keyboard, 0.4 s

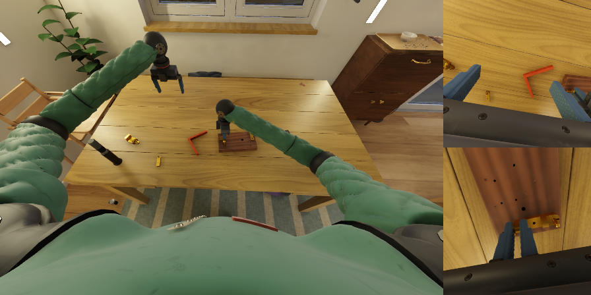R 17 698 529, 0 100 0, 6 0 -100, 10. L -261 485 659, 0 100 0, 100 0 -4, 110. Camera 763, 0 84 54, 100 0 0

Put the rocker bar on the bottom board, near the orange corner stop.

R> a2 f7 s2 x10
